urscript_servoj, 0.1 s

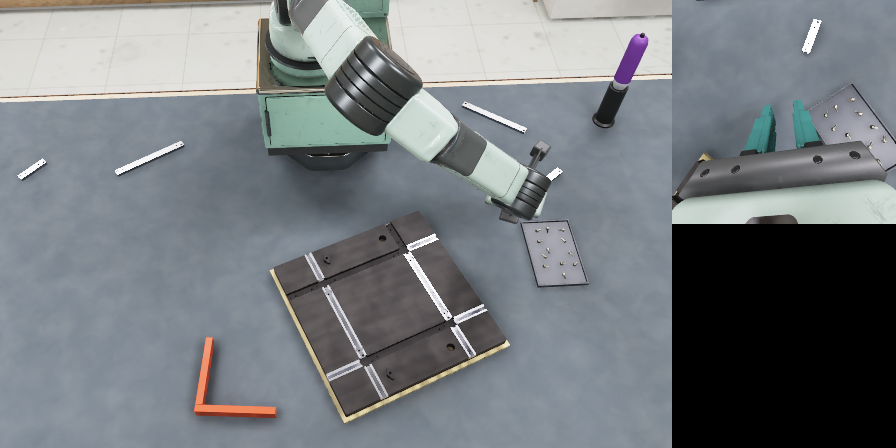R joints -9 72 47 100 -22 40 79, 243 345 68, -54 23 -81, 39 92 -1, 26. Camera 1001 -31 1071, -58 3 -81, 5 100 0
servoj([-0.1541, 1.2600, 0.8166, 1.7389, -0.3850, 0.7041, 1.3780])
rq_move(183)

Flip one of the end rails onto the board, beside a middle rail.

servoj([-0.1608, 1.3099, 0.8468, 1.7612, -0.3170, 0.5940, 1.4280])
